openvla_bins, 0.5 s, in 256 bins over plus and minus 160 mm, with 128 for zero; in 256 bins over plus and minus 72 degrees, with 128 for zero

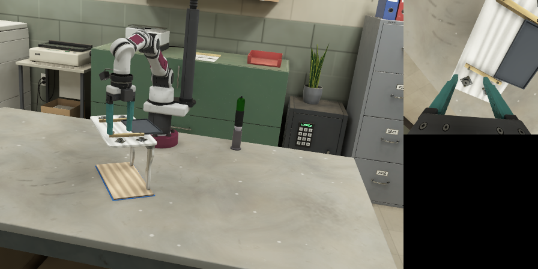R -256 -18 1376, -9 94 32, 71 -16 69, 60. Camera 669, 9 -94 -32

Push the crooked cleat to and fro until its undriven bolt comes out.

154 108 192 126 147 134 192
